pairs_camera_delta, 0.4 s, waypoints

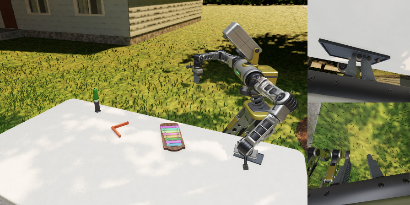R 371 -182 1950, 1 90 43, -25 -41 88, 40. L 517 293 1260, 37 37 85, -86 -20 46, 13. Base. Camera 835, -2 -90 -43

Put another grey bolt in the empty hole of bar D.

R: rotation rx=+0.0 ry=-0.2 rz=-0.1 | L: position x=-1 y=-4 z=-3 rotation rx=-0.2 ry=-0.1 rz=+0.6 grip=-5 | base forward=+0 left=+0 turn_left=+0.0
